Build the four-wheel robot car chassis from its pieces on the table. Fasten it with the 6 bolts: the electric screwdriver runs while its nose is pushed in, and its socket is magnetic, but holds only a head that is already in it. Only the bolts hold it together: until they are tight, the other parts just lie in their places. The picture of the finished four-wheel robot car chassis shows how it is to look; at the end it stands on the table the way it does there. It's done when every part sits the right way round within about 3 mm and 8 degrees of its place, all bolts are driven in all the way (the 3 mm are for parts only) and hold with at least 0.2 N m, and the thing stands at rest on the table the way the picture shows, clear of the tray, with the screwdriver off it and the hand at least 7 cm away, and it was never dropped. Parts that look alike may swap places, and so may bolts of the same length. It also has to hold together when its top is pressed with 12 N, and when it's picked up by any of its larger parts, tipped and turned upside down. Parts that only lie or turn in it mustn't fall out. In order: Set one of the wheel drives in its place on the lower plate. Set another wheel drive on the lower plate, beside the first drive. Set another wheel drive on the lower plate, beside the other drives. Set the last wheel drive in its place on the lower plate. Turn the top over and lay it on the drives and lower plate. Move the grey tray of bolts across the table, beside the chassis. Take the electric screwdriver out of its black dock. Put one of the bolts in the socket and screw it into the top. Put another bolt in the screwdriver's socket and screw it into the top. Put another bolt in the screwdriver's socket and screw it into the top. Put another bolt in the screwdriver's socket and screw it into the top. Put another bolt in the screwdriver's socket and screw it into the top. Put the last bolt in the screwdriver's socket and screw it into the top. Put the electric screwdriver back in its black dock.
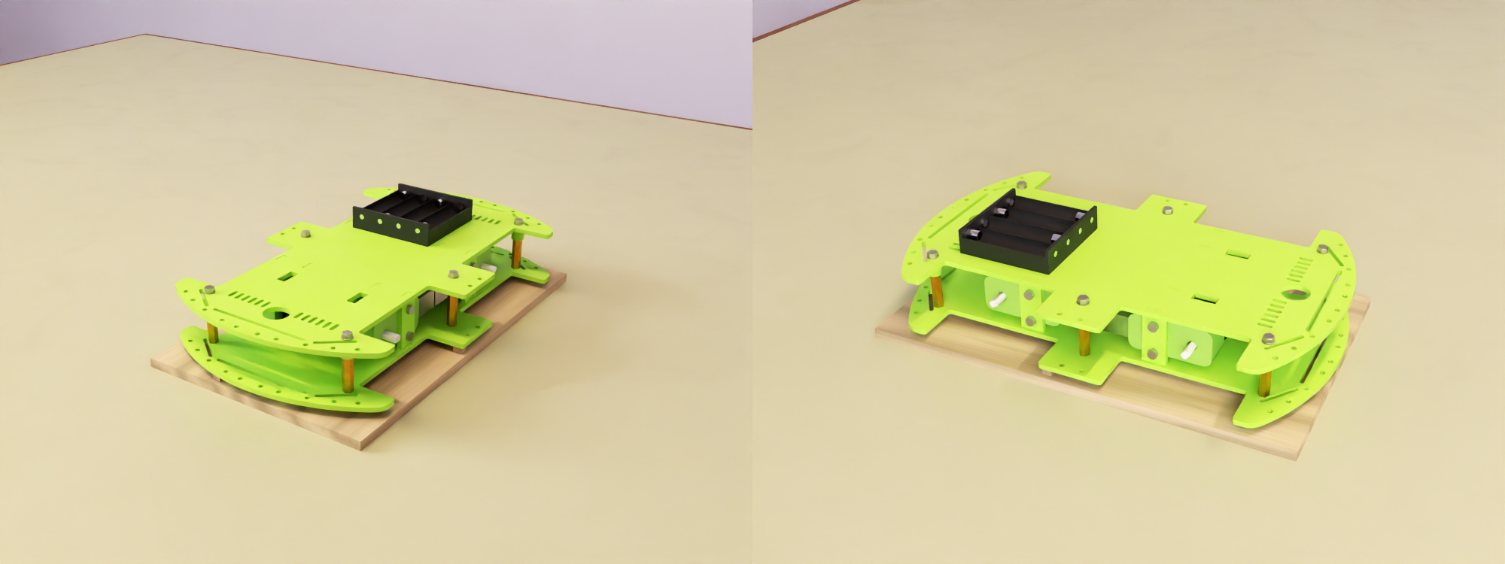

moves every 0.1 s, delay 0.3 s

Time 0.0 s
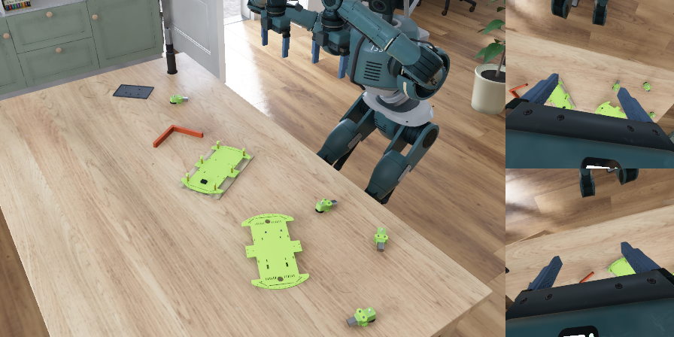C538 R522682654501600500553500416110e512661721 L559667588500600500554500416110e616646552

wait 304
B504499500
B514497500
B528495500
B541493500
B551491500
B558489500
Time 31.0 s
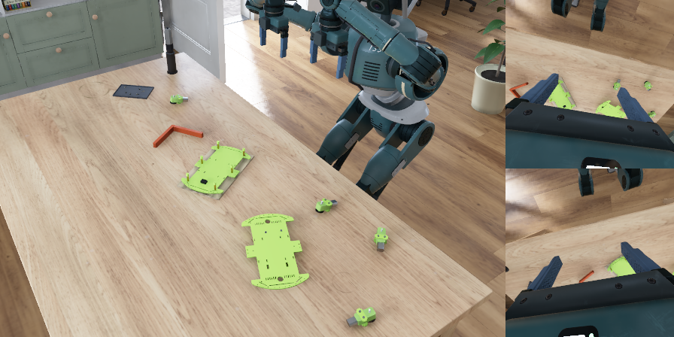C538 R519682653500600500554500416110e510661720 L556667587500600500554500416110e614646552

B561489500
B561489500
B556490500
B549491500
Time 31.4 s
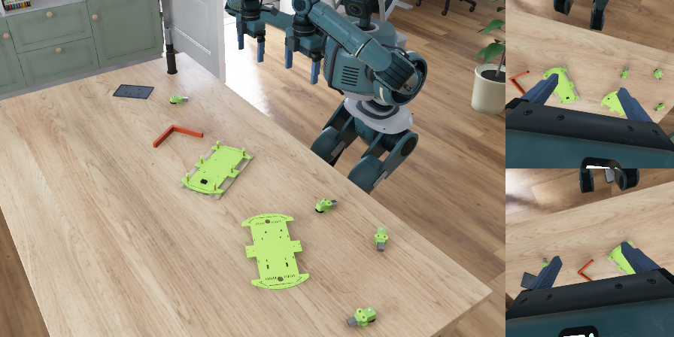C538 R498682644501600500553500416110e491661712 L534667578500600500554500416110e595646544

B538493500
B525496500
B511498500
hold
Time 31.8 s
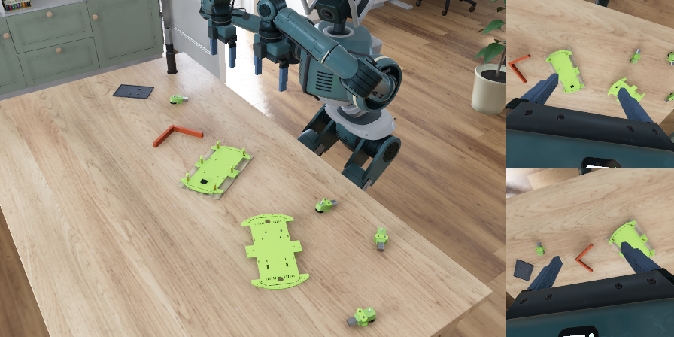C538 R476682635501600500553500415110e468661703 L512667569500600500554500416110e572647534

hold
hold
hold
hold
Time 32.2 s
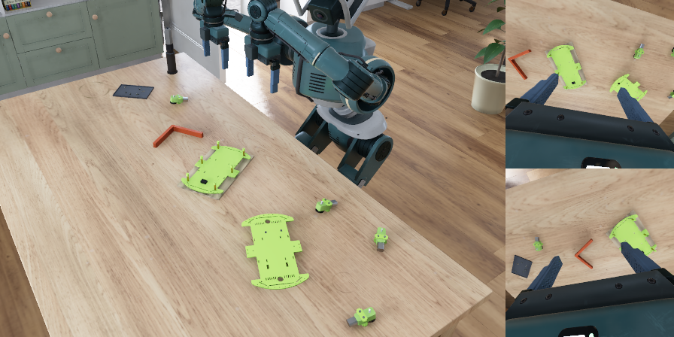C538 R472682634501600500554500416110e461661700 L509667567500600500554500416110e565647532

hold
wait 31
R500500500500500500478
R497503503500503500500e501499507
R493508508500508501500e504497516
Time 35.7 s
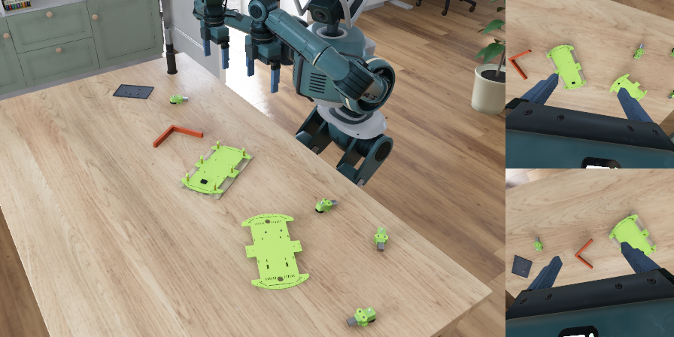C538 R472682634501600500553500416110e462661700 L509667567500600500554500416110e566646532

R488516517499517502500e508496529
R482523525498525503500e511497541
R477528530498530503500e512504544
R475531532498531503500
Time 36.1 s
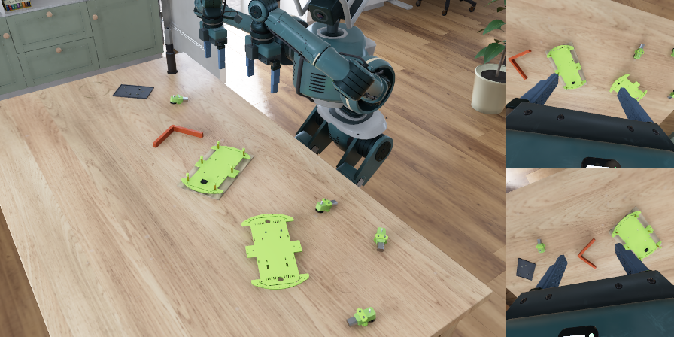C538 R470685636500600500546500411088e462660703 L509667567500600500554500416110e566647532

R474532532497532502500
R474530532496532503500
R474530532496532503500
R474531532496531502500
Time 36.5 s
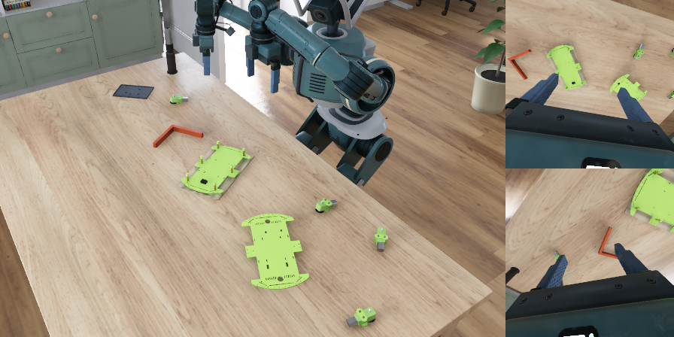C538 R461697649495600498504498400088e467662720 L508667567500600500554500416110e565647532

R474531533496531502500
R474530533496531502500
R474530532495532503500
R474531533495532502500
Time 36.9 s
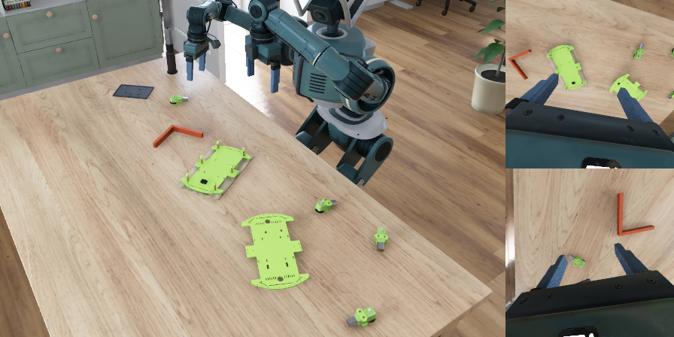C538 R450710663490599495458492410088e473673734 L508667567500600500554500416110e565647532

R475530532494531502500
R475530531494530502500
R479530526495525502500
R485530520496518501500
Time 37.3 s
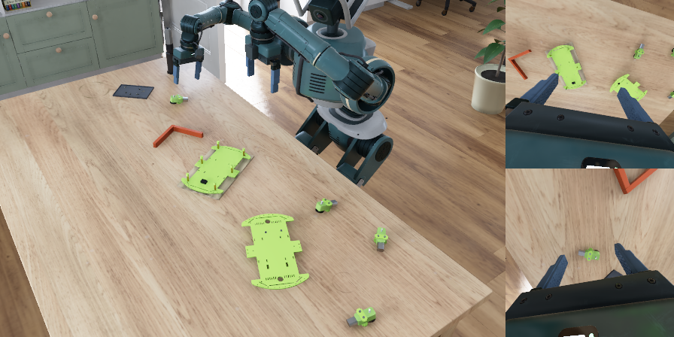C538 R439723678485599494422484439088e481681745 L509667567500600500554500416110e565647532

R492524511498510501500
R498517504499504501500
R500509500
R501503499500500500500
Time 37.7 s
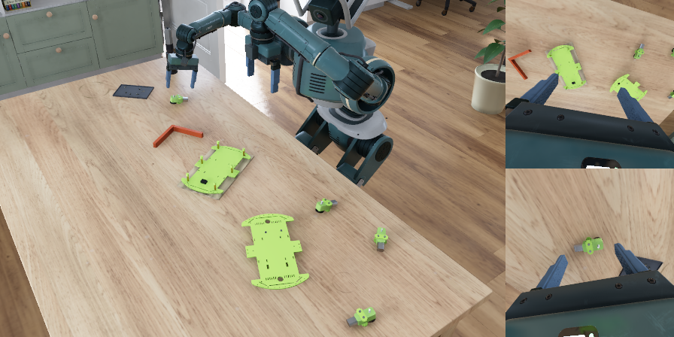C538 R431736688481598493407480469088e487685751 L508667567500600500554500416110e565647532

hold
hold
hold
hold
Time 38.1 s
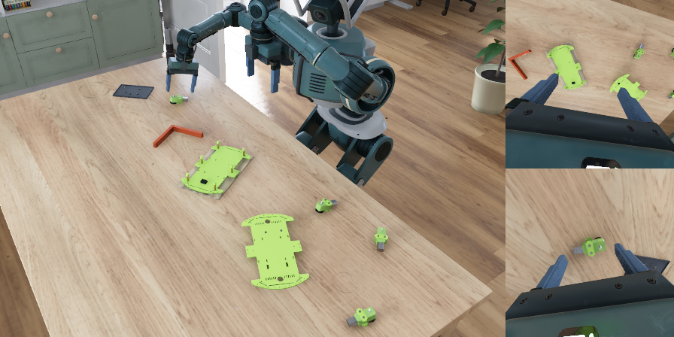C538 R431739688480598493407479471088e488685751 L509667567500600500554500416110e565647532

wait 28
R499502501
R498509502
R496515502
R495520502500501500500
R496519501
R498515500
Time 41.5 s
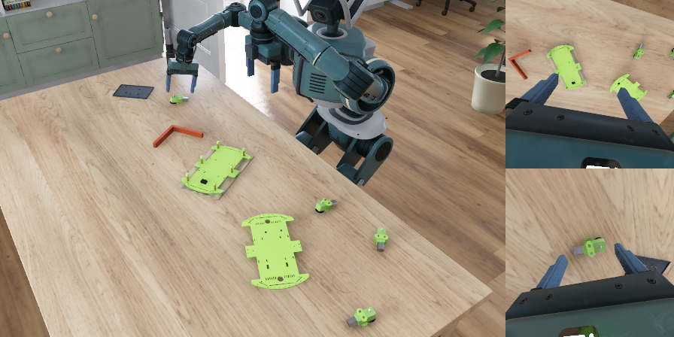C538 R431741688480598493407479471088e488685751 L509667567500600500554500416110e565647532

R498509500
R499504500
hold
hold
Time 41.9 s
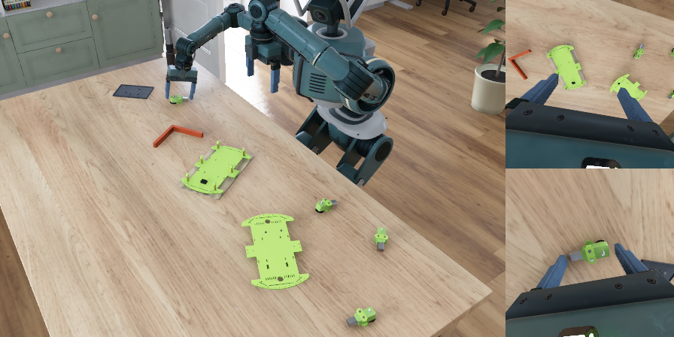C538 R429748689480598493406479472088e487686750 L508667567500600500554500416110e565647532

R500500500500500500460
R500500500500500500460
R500500500500500500460
R500500500500500500460
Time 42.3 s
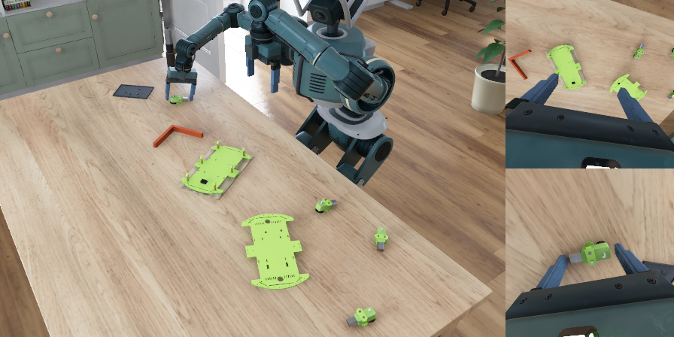C538 R429750689480598493406479472088e487686750 L509667567500600500554500416110e565647532

R500500500500500500460
R500500500500500500490
R500500500500500500490
R500500500500500500490
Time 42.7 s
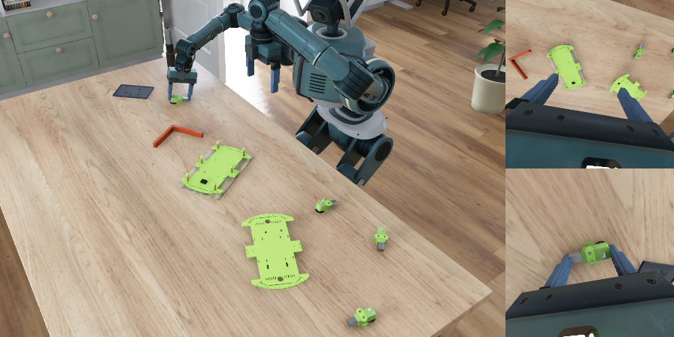C538 R429750689480598493406479472068e487686750 L509667567500600500554500416110e565647532

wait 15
R500496500 L499501501501497500460e502497500
R500489501 L497504502502492501460
R501481499499502500500 L494508505503484502460
R503474495498504499500 L491512509506475502460e504501498
R507474489496510496500 L489515511508469503466
R511480480493519494500 L489516511509466502500
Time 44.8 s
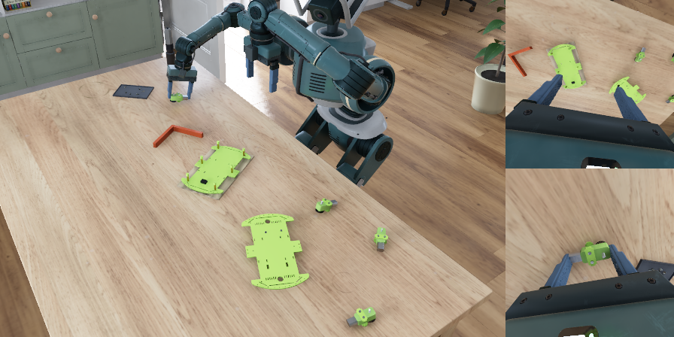C538 R429747689480598493406479472068e487685750 L508668568499600502561502421092e566646532

R514489473491525492500 L489517511510465501500
R515493470490528490500 L488517511510465500500
R516495470490529489500 L488516512511465500500e504503497
R516495470490530488500e491494491 L488516511512466499500
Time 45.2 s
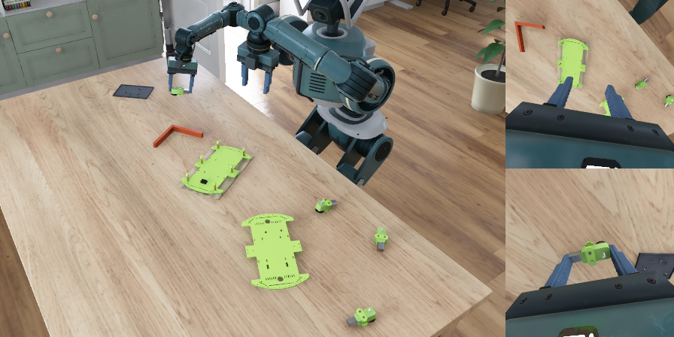C538 R433737683484598489402484493068e486684750 L503675573493599512589511456056e567647531

R517495469491530487500 L488515510512466497500
R517495468492530486500 L487516510513466496500
R517495469493529486500 L487517511514466496500
R517493470493529485500 L489516510514467495500
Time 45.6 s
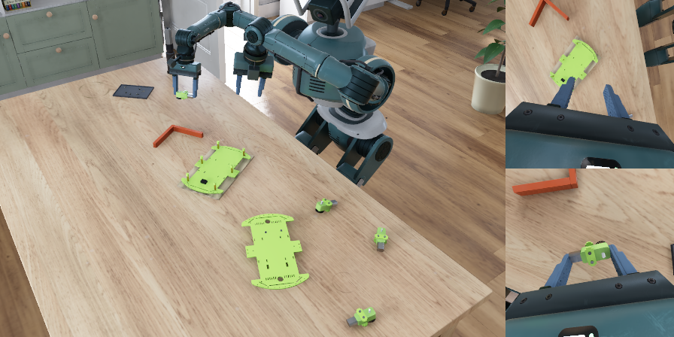C538 R439735670494598479407502537068e482683746 L498681577486596523599513508054e569649529

R518493471494529484500e491495490 L489515510515467494500
R517494471495529484500 L489515510515468493500
R517494470496528483500 L489516511516468492500
R516495470497528482500 L489517511516469491500
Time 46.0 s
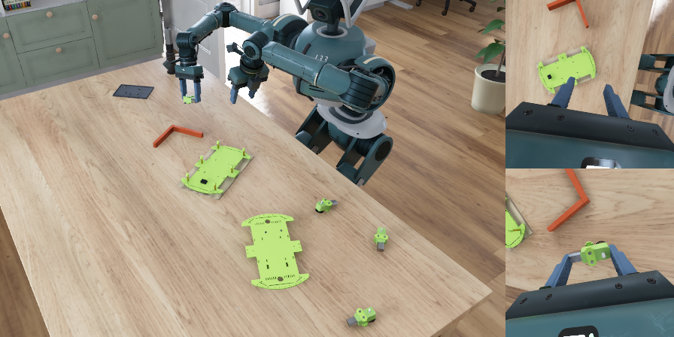C538 R447733656504595469434525571068e477682741 L493689582479592533583499556054e569651527

R515493469498528482500e490494485 L489515511517470491500e500506502
R516493470499527481500 L489515511517470490500
R516492470499526480500 L489515510518471489500
R517493469500526479500 L489515510518472488500
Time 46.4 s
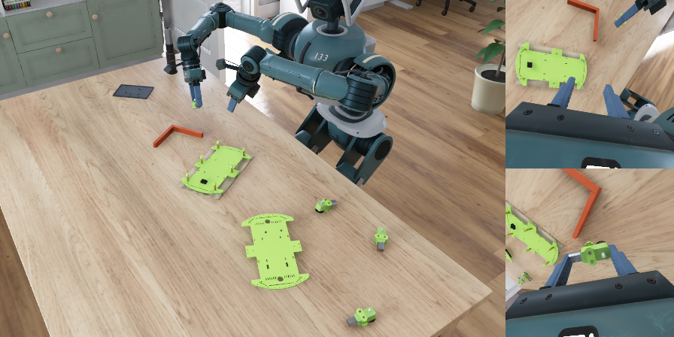C538 R454730643513591461477541588068e473680736 L489696587473586543548473584054e568653526

R517493469501526479500 L489517510519472487500
R516492470501526478500 L488515510520472486500
R516493470502525477500 L488516511519475487500
R515495470503524477500 L487517512515480489500
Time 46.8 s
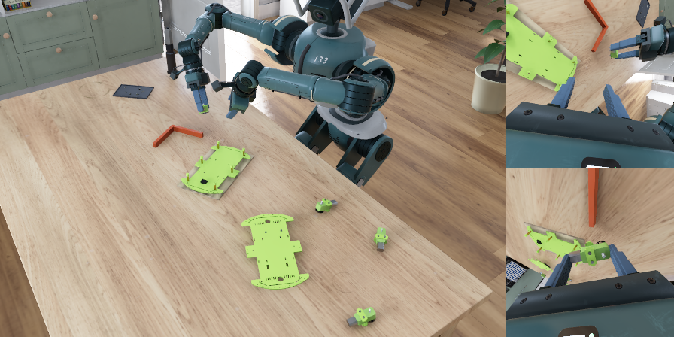C538 R461727630523585453524542588068e468678729 L484702591468579552503446584054e567655526

R515495470504523477500 L488519514511486492500
R515494471504522477500e493495481 L488521516506492496500
R513494476503518480500 L489519515e483502508
R509495483503513486500 L492514512
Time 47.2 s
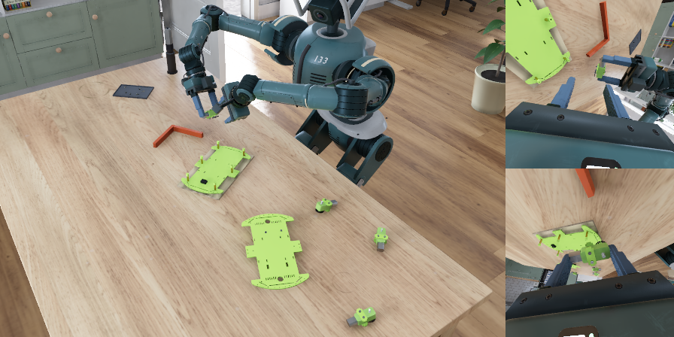C538 R467724617531578446565524572068e464677721 L479709596463572559466431564054e564658527

R505498491502508492500 L496507507500500500500
L499504502
hold
hold
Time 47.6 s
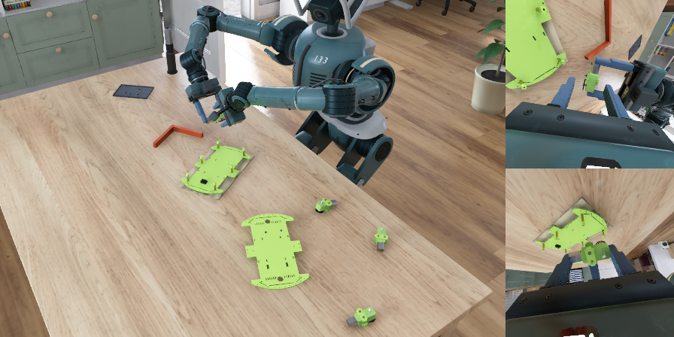C538 R472722607538572441584501555068e462676715 L475717602462571560462429560054e557660530

hold
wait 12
L498502503
L496504506
R500500500500500499500 L494507509
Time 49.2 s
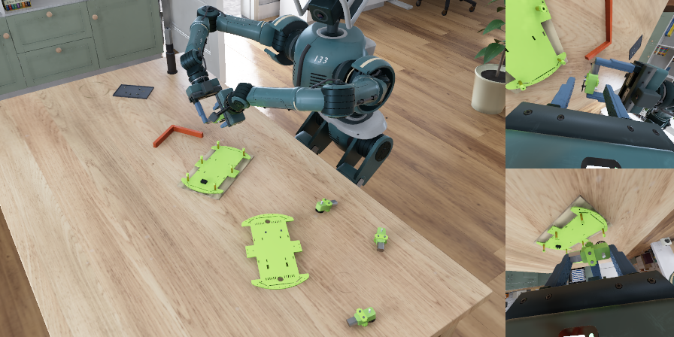C538 R472722607537571441585500553068e462676714 L475717602462571560462429560054e557660530

L492510511499500501500
L492511512
L493511510
L495509507
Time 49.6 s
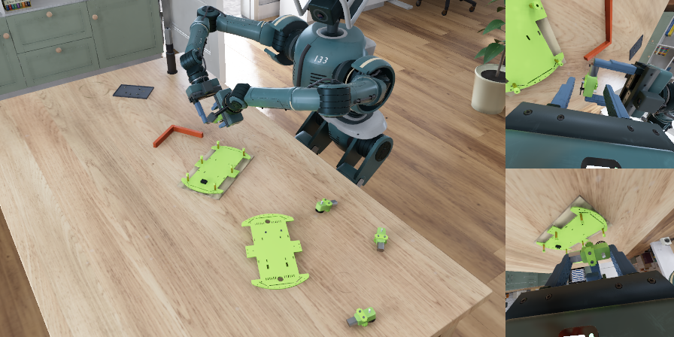C538 R472722607538571441585500553068e462676714 L473719605462571560462429560054e554660531

L497506505
hold
L500501501
L500500500500500500460
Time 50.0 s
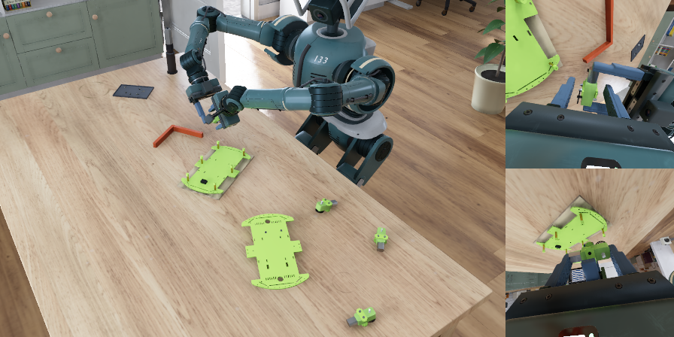C538 R472722607538571441585499553068e462676714 L470723609462571559462430560054e549661535

L500500500500500500460
L500500500500500500460
L500500500500500500460
L500500500500500500465
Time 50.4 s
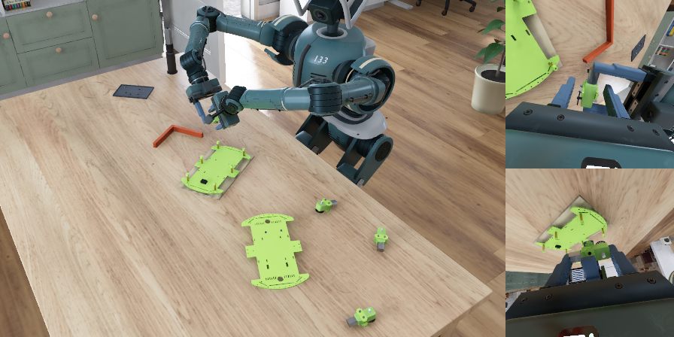C538 R472722607538571441584500553068e462676714 L470724610462571559462430560049e549662535

hold
hold
hold
hold
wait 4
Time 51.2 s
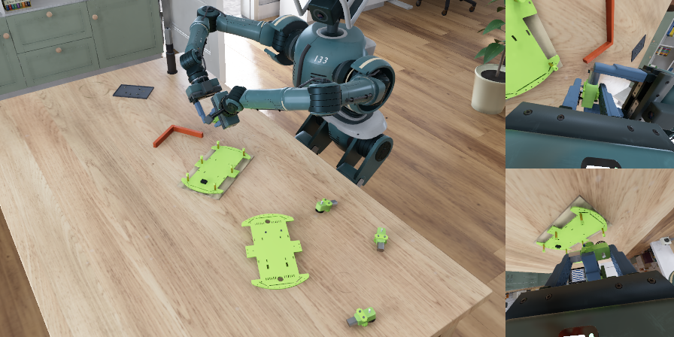C538 R472722607538571441584500553068e462676714 L470724610462571559462430560032e549662535

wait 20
R501500499500500500520
hold
hold
hold
hold
hold
R498497503
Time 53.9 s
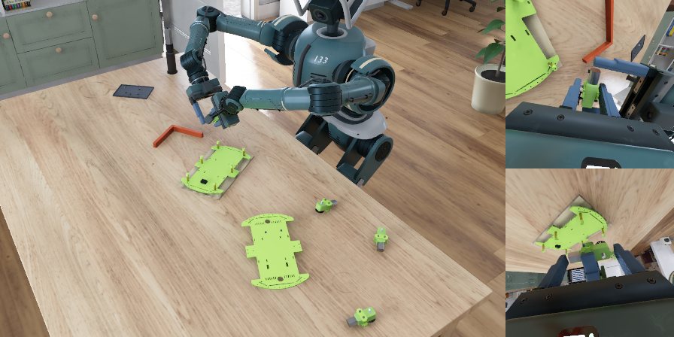C538 R472722607538571441584500554088e462676714 L470724610462571559462430560032e549662535

R495491508 L501498499
R491484515500500501500 L502497497
R488479522502499503500 L503495495500501500500
R488481527506496507500 L503497492496506502500
R491489529510493512500 L503500488491512506500
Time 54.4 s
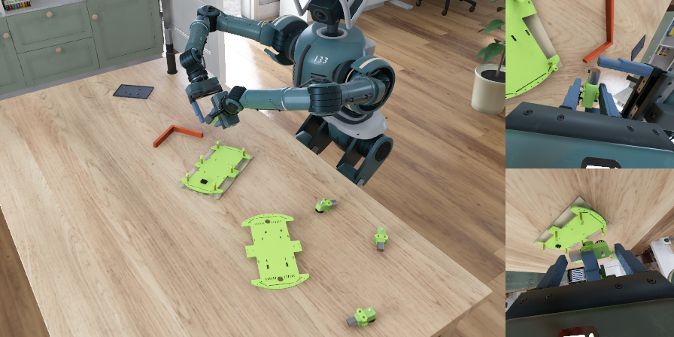C538 R471720608538571441585500553088e462675715 L470724610462571559462430560032e549662535

R494496529514491516500 L503503483487519509500
R495501529516490518500 L504505479484525511500
R496503529517489518500 L503506477482529512500
R495503529518489517500 L502507477482531512500
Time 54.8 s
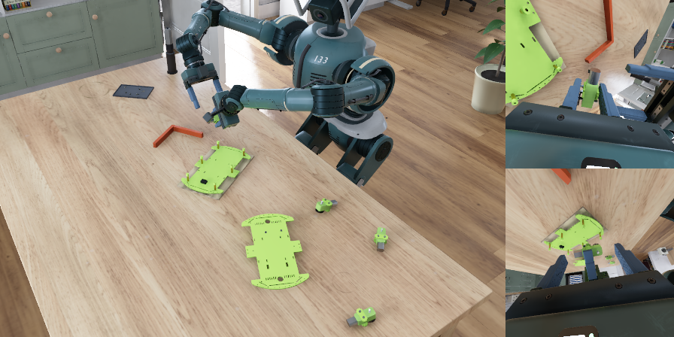C538 R467713619533579448581504558088e465672721 L471723606464573558471432568032e551662533

R495502529518488517500 L502508476482532512500
R495502529518488515500 L503508476483532511500e499504500
R496501525516490512500e502487494 L503507477484532510500
R497500517512493509500 L503506478485533509500
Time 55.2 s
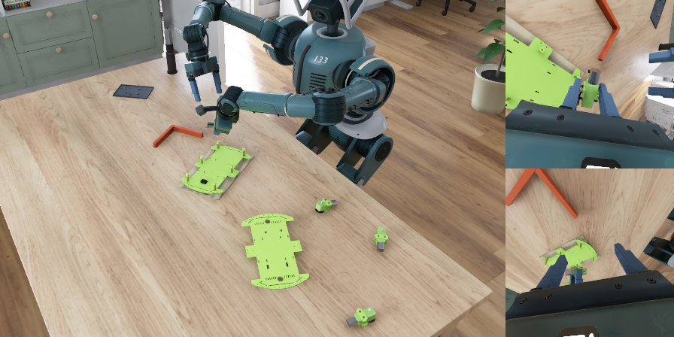C538 R465714632517595474570507571088e466666721 L472725597473581552514450586032e551667531

R498500509507496505500 L503507477486536509500
R499501504 L504508476487537508500
R500500501501500500500 L504508475487538507500
L503507476489538506500
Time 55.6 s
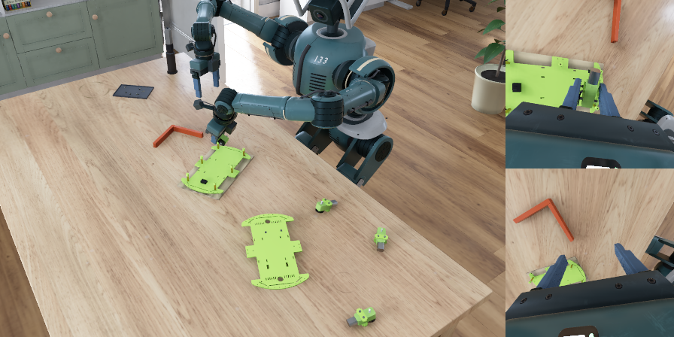C538 R463715642501600497558501581088e467661719 L473728587482589542560476576032e550669531

L503507477490537505500
L503507478491536504500e494501504
L502505478492537504500
L502505478493538502500
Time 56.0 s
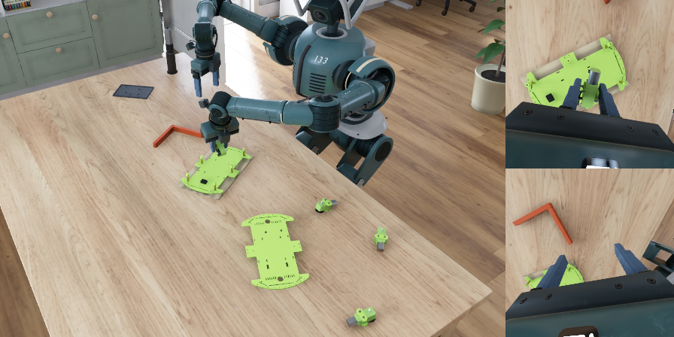C538 R463715643500600500557500582088e467661718 L475731576493594533593495535032e548672532

R500501500 L502508480494534501500
L502511484496528501500
L502516489497518500500
L502522494499509500500
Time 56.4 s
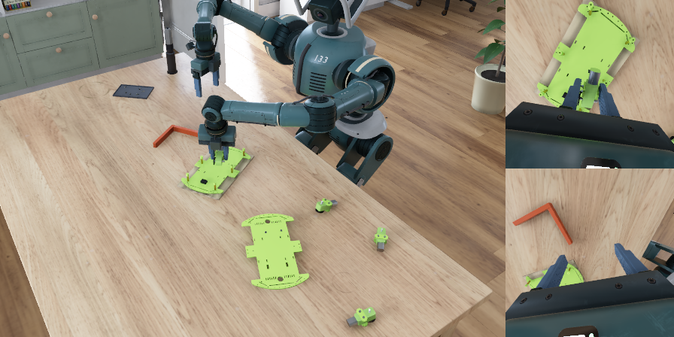C538 R463715643500600500557500582088e467660718 L475734567503597523598501482032e546674534

L501522498
L500516500
L499509501
L500504500499500500500
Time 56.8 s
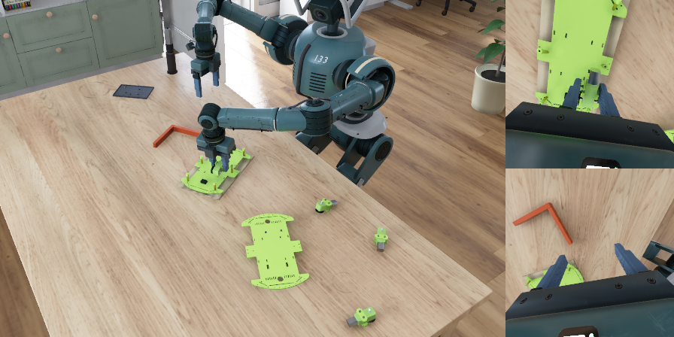C538 R463715643500600500557500582088e467661718 L476741562508598517589500455032e544678535

L500501500
hold
hold
hold
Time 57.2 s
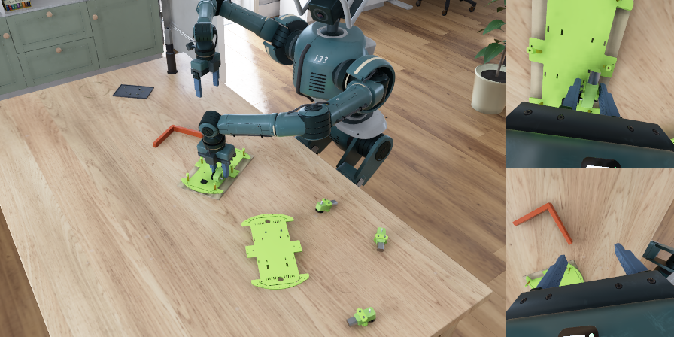C538 R463715643500600500557500582088e467661718 L476746562508598517589500454032e544680535

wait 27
L500502500
L501503501500500501500
L502503503
L502502503
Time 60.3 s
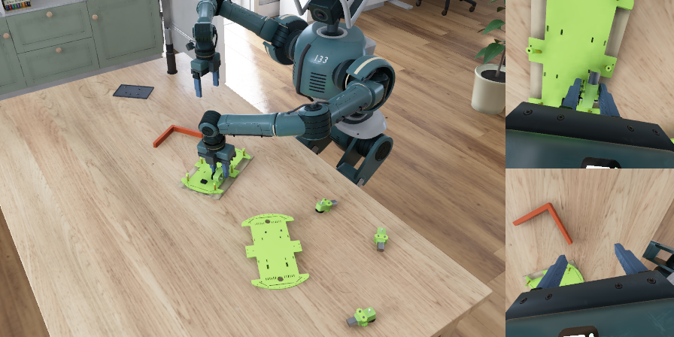C538 R463715643500600500557500582088e467661718 L476746562508598516589500454032e543680535

L501503502
hold
L499502500
L499502501
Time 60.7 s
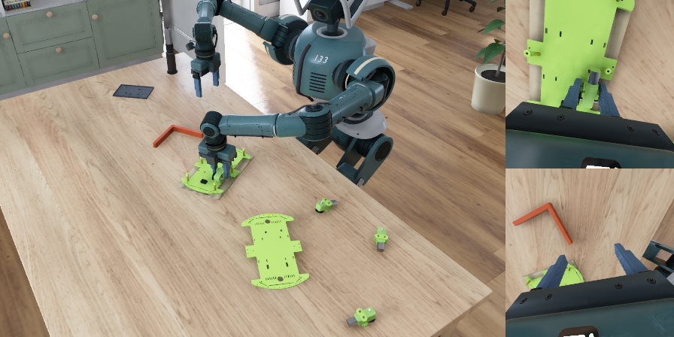C538 R463715643500600500557500582088e467661718 L476747563507598516589501454032e544680535

L498502501
L498502501
L498502501
L498501501
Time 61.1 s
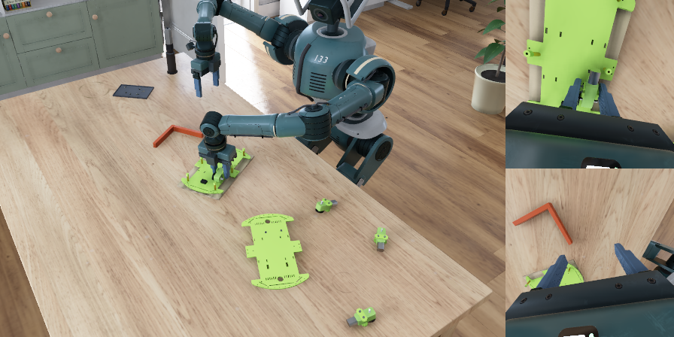C538 R463715643500600500557500582088e467661718 L476747563508598516589501454032e544680535

L499501500
L501501499
L501501498
L500501497
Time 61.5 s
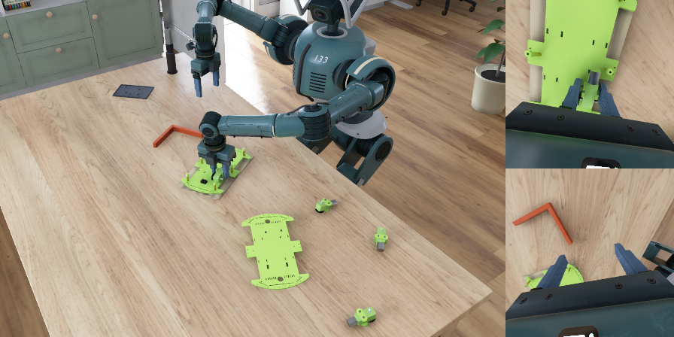C538 R463715643500600500557500582088e467661718 L476747563508598516589500454032e543681535

L500502498496500502500
L500502500491500504500
L500502500489500505500e501487501
L500503501491500504500
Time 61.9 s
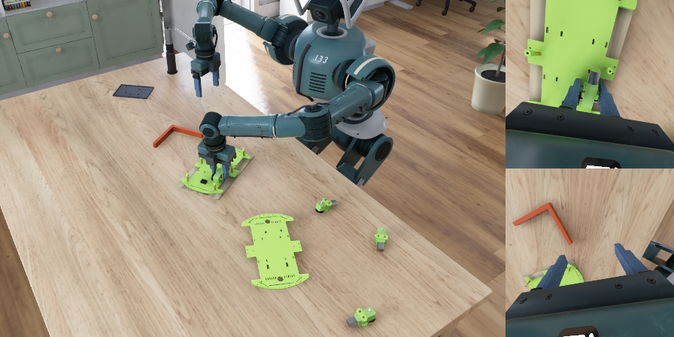C538 R463715643500600500557500582088e467661718 L476747563507598517589501454032e544681535

L500504501494500503500
L500504501
hold
hold
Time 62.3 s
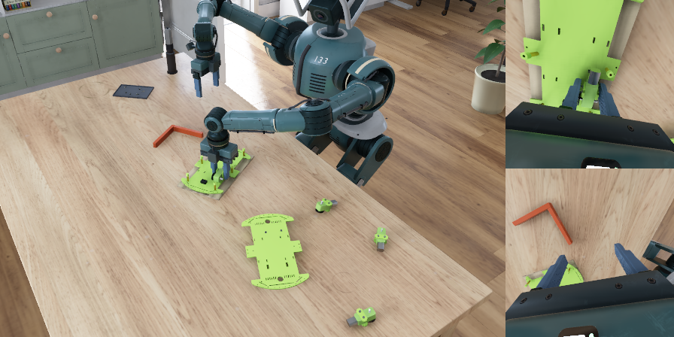C538 R463715643500600500557500582088e467661718 L476748563501600503589501454032e544677535

hold
hold
hold
hold
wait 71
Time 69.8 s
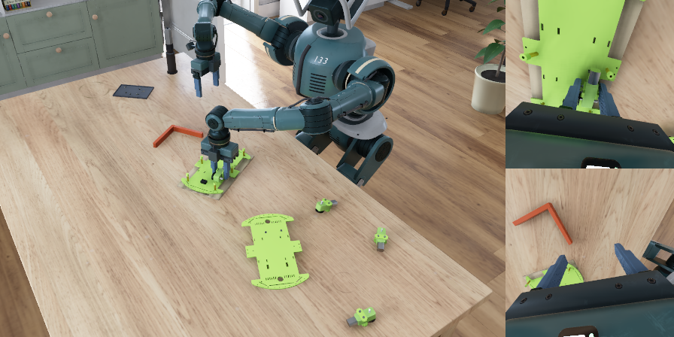C538 R463715643500600500557500582088e467661718 L476748563499600501589501454032e544676535

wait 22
L501504501501500500514
hold
L500504500
L499501500
L499498500
L499490501
L499479501
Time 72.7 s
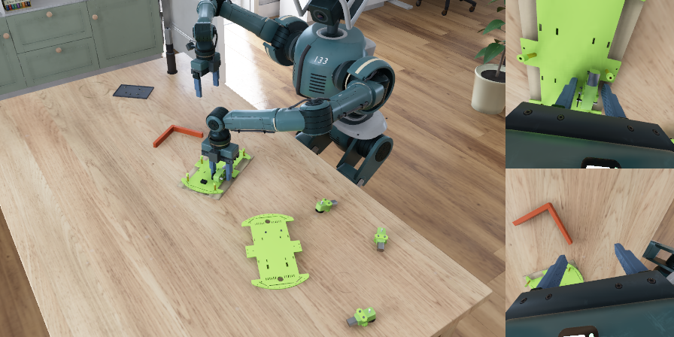C538 R463715643500600500557500582088e467661718 L476749563499600501589501454046e544676535

L500467500
L500464499
L500470500
L501482500
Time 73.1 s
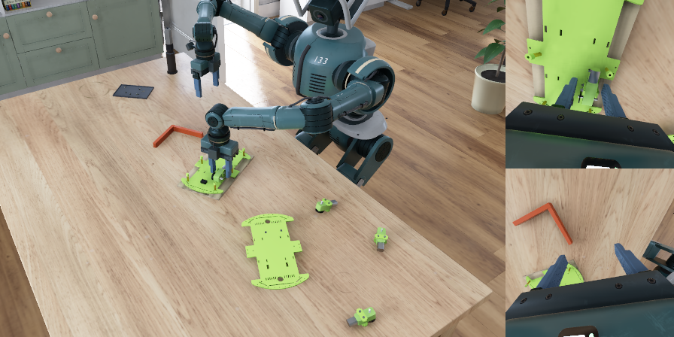C538 R463715643500600500557500582088e467661718 L476745563499600501589501454046e544674535

L500492500
L500498500
hold
hold
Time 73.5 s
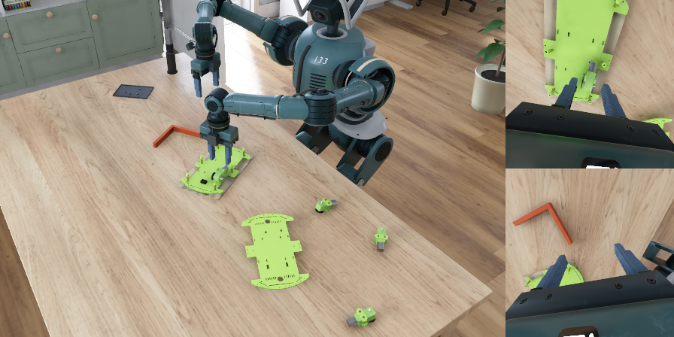C538 R463715643500600500557500582088e467661718 L476732563499600501589501454046e546669535

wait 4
B500502500
B500504500
L500500500 B500508500
B500511500
